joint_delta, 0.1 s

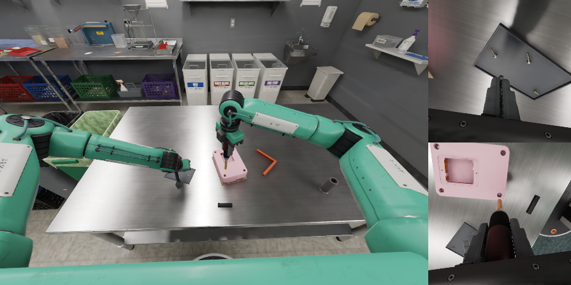R joints 77 28 -75 107 -99 102 137, 531 -69 259, -1 0 -100, -87 -50 1, 30. L joints 89 34 -126 109 43 -49 104, 580 143 58, 43 -11 -90, -6 99 -14, 2. Torso joints 676. Base. Camera 138 -2 709, 70 -2 -72, -3 -100 0

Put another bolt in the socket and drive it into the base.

R497501498500496497499480 L484499498517404486392498 T504 B500500500
